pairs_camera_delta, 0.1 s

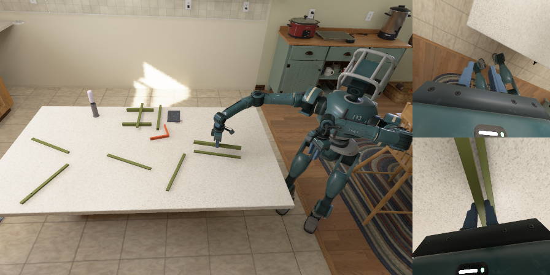R 72 46 1644, -5 77 64, -14 63 -76, 17. L 546 88 1298, -6 77 64, -27 -63 73, 34. Base. Camera 1150, 5 -77 -64

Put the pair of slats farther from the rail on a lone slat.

R: position x=+2 y=+34 z=-3 rotation rx=-0.1 ry=-0.1 rz=+0.1 grip=-17 | L: position x=+0 y=+0 z=+0
